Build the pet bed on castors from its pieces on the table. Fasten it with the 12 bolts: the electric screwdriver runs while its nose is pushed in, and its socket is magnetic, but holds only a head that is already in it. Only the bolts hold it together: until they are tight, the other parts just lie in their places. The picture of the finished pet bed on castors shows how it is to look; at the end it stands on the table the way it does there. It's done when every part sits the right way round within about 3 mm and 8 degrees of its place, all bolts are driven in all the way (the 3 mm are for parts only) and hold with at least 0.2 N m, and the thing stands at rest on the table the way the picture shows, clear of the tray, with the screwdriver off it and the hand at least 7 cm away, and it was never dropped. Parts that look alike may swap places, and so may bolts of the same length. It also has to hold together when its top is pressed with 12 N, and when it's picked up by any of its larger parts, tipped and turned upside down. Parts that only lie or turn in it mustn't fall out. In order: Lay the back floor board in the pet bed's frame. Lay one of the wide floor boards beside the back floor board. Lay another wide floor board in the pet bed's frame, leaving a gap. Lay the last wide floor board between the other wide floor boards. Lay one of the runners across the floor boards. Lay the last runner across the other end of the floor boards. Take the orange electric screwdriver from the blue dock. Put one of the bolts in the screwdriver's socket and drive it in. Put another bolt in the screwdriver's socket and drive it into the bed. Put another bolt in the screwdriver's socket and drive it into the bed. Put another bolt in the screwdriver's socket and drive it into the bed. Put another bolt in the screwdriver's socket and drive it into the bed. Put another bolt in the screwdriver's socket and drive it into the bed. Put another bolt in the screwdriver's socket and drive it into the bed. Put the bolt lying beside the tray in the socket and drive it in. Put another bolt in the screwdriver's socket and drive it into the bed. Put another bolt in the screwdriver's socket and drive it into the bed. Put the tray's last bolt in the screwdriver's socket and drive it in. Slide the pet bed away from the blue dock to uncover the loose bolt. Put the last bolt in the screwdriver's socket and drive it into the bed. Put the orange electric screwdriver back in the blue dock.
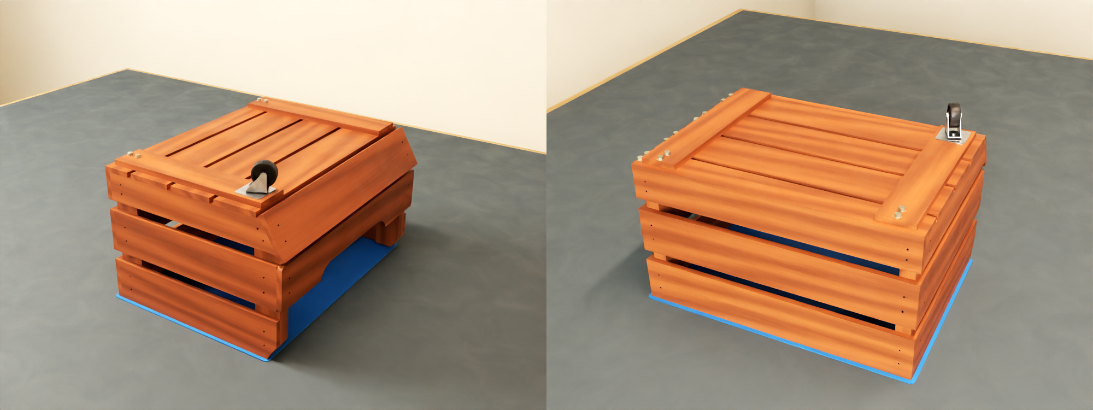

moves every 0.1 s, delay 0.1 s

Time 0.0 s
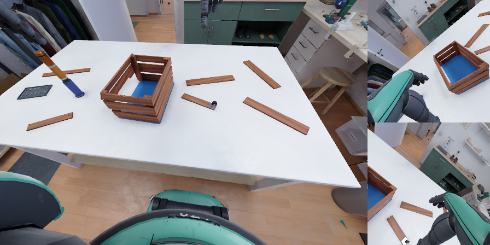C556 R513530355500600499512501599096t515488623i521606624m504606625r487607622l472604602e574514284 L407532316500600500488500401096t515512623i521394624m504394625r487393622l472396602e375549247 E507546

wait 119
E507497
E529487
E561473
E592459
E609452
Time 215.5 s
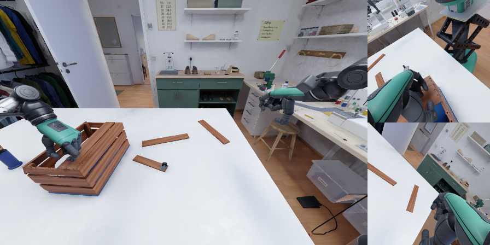C533 R576557342495599516475483595031t516515608i515579609m506544574r490540566l479539560e623546243 L397584318482596480402483511013t517473606i517433608m506457574r490460566l479461560e381551255 E500523

L501484519e511486520
L501485516e509484517
L501489511
L500495505
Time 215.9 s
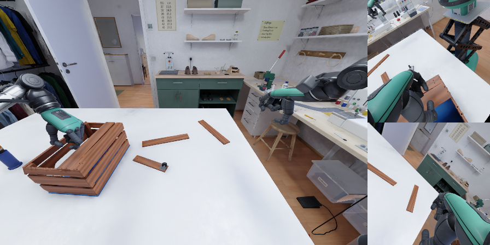C533 R576558342495599516475483595031t516515608i515579609m506544574r490540566l479539560e623546243 L398577325482596479402484511013t517473606i517433608m506457574r490460566l479461560e385546262 E500523

hold
hold
hold
hold
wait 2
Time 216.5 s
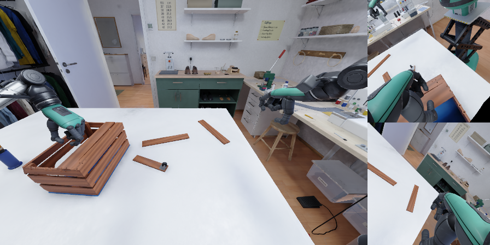C533 R576557342495599516475483595031t516515608i515579609m506544574r490540566l479539560e623546243 L397577326481596479402483511013t517473606i517433608m506457574r490460566l479461560e386546263 E500523

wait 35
L502503498501499500500
L504506494502499500500
L504508486
L504508478e485500477
L503507477499500500500
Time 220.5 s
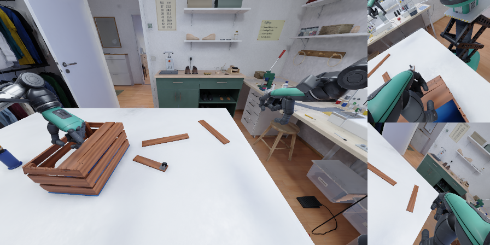C533 R576557342495599516475483595031t516515608i515579609m506544574r490540566l479539560e623546243 L399579322481596481402483510013t517473606i517433608m506457574r490460566l479461560e381547256 E500523

L501504482498501500500
L500502490
hold
hold
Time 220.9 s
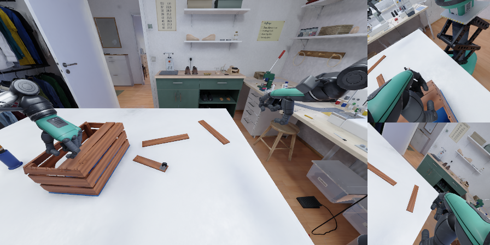C533 R576558342495599516475483595031t516515608i515579609m506544574r490540566l479539560e623546243 L400581316481596480402483511013t517473606i517433608m506457574r490460566l479461560e379547252 E500523

hold
hold
L500500500499500500500
hold
hold
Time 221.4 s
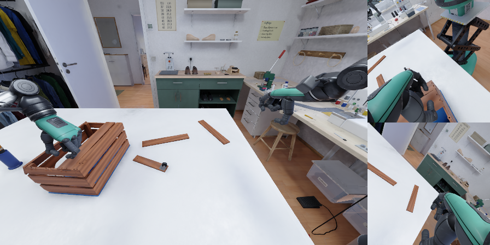C533 R576558342495599516475483595031t516515608i515579609m506544574r490540566l479539560e623546243 L399581316481596479402483511013t517473606i517433608m506457574r490460566l479461560e379547253 E500523

hold
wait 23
L500501500
L500503500
L500507499
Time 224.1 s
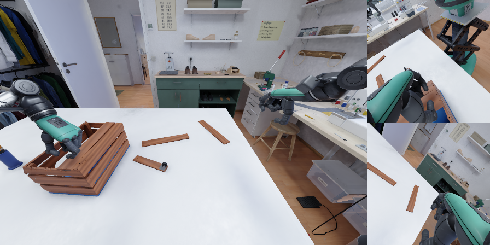C533 R576558342495599516475483595031t516515608i515579609m506544574r490540566l479539560e623546243 L399582316481596479402483511013t517473606i517433608m506457574r490460566l479461560e379547252 E500523

L500511499
L500513499
L500513500501500500500
L500511500
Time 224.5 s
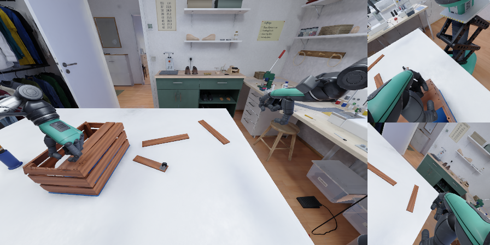C533 R576558342495599516475483595031t516515608i515579609m506544574r490540566l479539560e623546243 L400586316481596479402483511013t517473606i517433608m506457574r490460566l479461560e379549251 E500523

L500509500
L500505500
L500503500
hold
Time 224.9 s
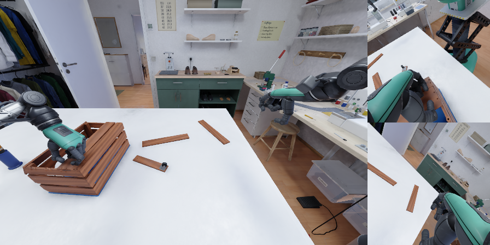C533 R576558342495599516475483595031t516515608i515579609m506544574r490540566l479539560e623546243 L400590316481596479402483511013t517473606i517433608m506457574r490460566l479461560e379549251 E500523

hold
hold
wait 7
L500501500
hold
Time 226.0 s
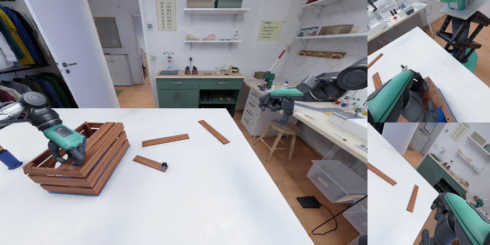C533 R576558342495599516475483595031t516515608i515579609m506544574r490540566l479539560e623546243 L400590316481596479402483511013t517473606i517433608m506457574r490460566l479461560e379549251 E500523

hold
L500501499
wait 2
L499501500i500499500
L498501500
L497500500
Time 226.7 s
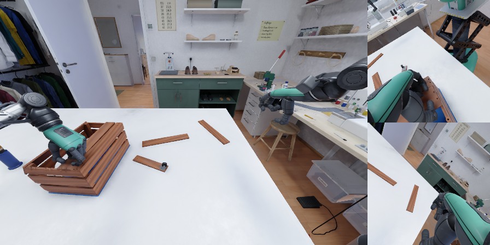C533 R576558342495599516475483595031t516515608i515579609m506544574r490540566l479539560e623546243 L399591316481596479402483511013t517473606i517433607m506457574r490460566l479461560e379550251 E500523

L497500500
Li500500501
L498500500
hold
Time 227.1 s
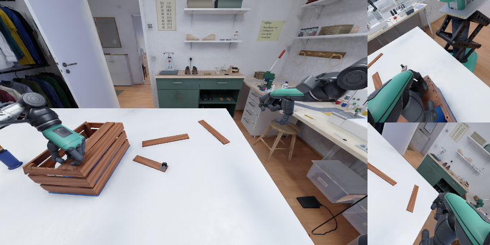C533 R576558342495599516475483595031t516515608i515579609m506544574r490540566l479539560e623546243 L399590316481596479402483511013t517473606i517433608m506457574r490460566l479461560e379549251 E500523

L499501500
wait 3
Le505520503
hold
hold
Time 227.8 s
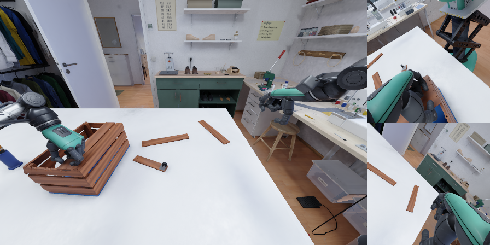C533 R576558342495599516475483595031t516515608i515579609m506544574r490540566l479539560e623546243 L398591316481596480402483511013t517473606i518434608m506457574r490460566l479461560e380555252 E500523

hold
hold
hold
hold
Li499500500
hold
hold
hold
hold
hold
hold
Li500500501
Li499500501
hold
Li499499501
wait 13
L499500500
hold
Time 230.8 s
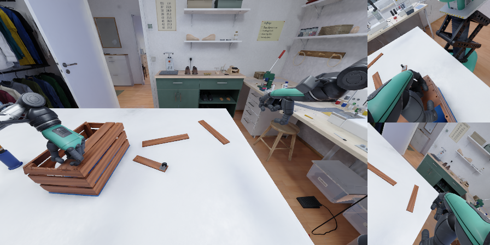C533 R576558342495599516475483595031t516515608i515579609m506544574r490540566l479539560e623546243 L398590316481596480402483511013t517473606i517433608m506457574r490460566l479461560e380555252 E500523

L498501500
L498501500
L498501500
L498500500
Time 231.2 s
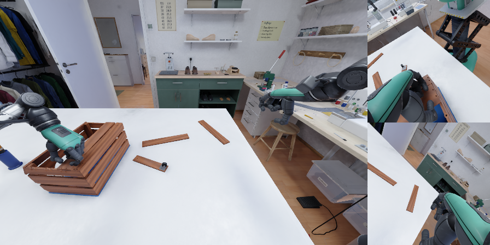C533 R576558342495599516475483595031t516515608i515579609m506544574r490540566l479539560e623546243 L398590316481596480402483511013t517473606i517433608m506457574r490460566l479461560e380554252 E500523

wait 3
Li500501499
hold
Le503511502
hold
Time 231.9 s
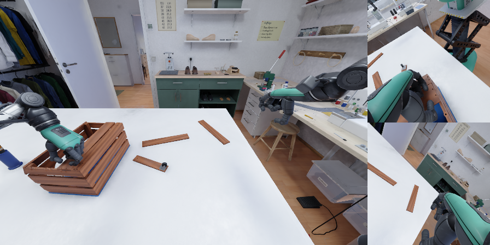C533 R576558342495599516475483595031t516515608i515579609m506544574r490540566l479539560e623546243 L397590316481596479402483511013t517473606i517433608m506457574r490460566l479461560e380556252 E500523

hold
hold
hold
hold
L500500500
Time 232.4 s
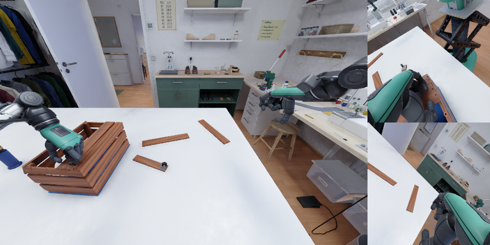C533 R576557342495599516475483595031t516515608i515579609m506544574r490540566l479539560e623546243 L397590316481596479402483511013t517473606i517433607m506457574r490460566l479461560e381557252 E500523

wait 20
L499501500
hold
L499501500
L498501500i500500501
hold
hold
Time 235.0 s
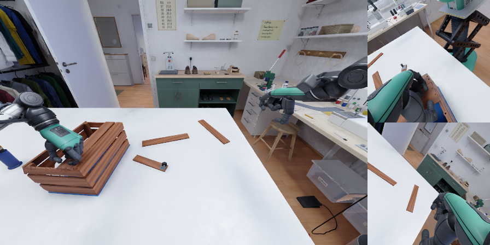C533 R576557342495599516475483595031t516515608i515579609m506544574r490540566l479539560e623546243 L397590316481596479402483511013t517473606i517433607m506457574r490460566l479461560e381557252 E500523

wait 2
Le503508501
hold
Li500499501
hold
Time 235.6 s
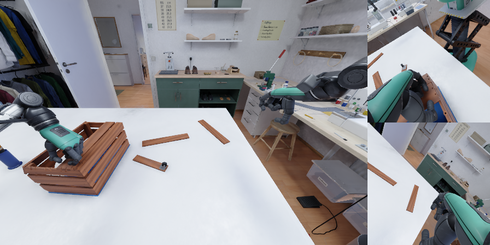C533 R576557342495599516475483595031t516515608i515579609m506544574r490540566l479539560e623546243 L397590316481596480402483511013t517473606i518434608m506457574r490460566l479461560e381559253 E500523

hold
Li499499501
hold
hold
hold
hold
hold
Li499498501
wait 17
L500500500
L500498500
L500494500i499498501e497492499
L500488500
L500484503i500501499e500488504
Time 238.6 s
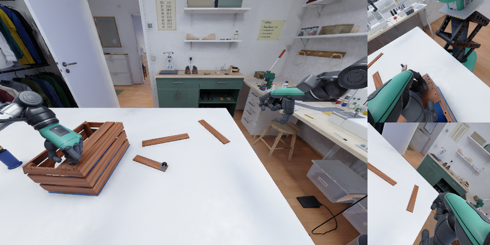C533 R576557342495599516475483595031t516515608i515579609m506544574r490540566l479539560e623546243 L397588316481596479402483511014t517473606i517432609m506457574r490460566l479461560e381556252 E500523

L501483508e503487510
L501483514e505483515
L501484518i500501500e508482518
L501484519e509482518
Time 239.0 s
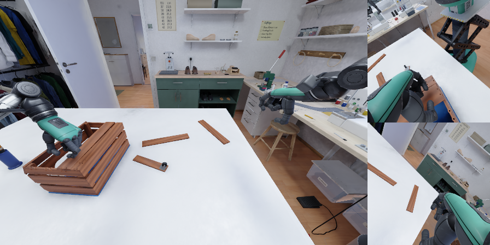C533 R576557342495599516475483595031t516515608i515579609m506544574r490540566l479539560e623546243 L397582321481596479402483511013t517473606i517433608m506457574r490460566l479461560e383550258 E500523

L501486516e508484515
L501492509
L500496504
hold
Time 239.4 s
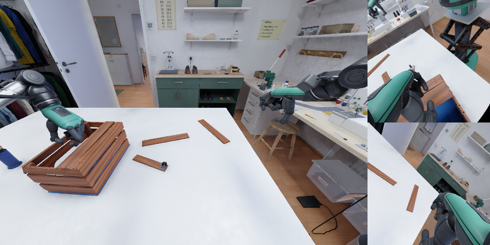C533 R576557342495599516475483595031t516515608i515579609m506544574r490540566l479539560e623546243 L397577326481596479402483511013t517473606i517433608m506457574r490460566l479461560e385545262 E500523

hold
hold
hold
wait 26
L501501498501499500500
